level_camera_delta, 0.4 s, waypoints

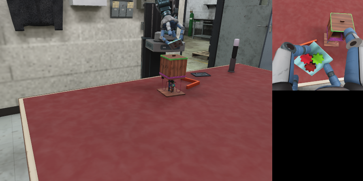R 229 156 1263, 23 78 -58, -88 42 21, 55, tips 0 -37 157, 97 0 156, 0 37 157, -98 0 156. Base. Camera 1169, 1 36 93, 100 -2 0

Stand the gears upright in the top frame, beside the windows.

R452535448454473513485t500519493i501500499m500470487r500500500 B500500500
